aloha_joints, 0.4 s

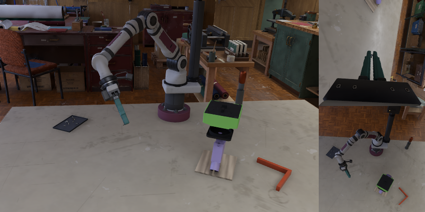R joints 51 38 86 24 73 -14, 407 -263 179, 49 37 -79, 84 5 54, 6. Camera 1390 -289 674, -91 14 -40, 14 99 3
[0.884, 0.669, 1.508, 0.415, 1.276, -0.241, 0.08]

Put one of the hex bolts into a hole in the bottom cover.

[0.769, 0.635, 1.543, 0.507, 1.446, -0.152, 0.00]
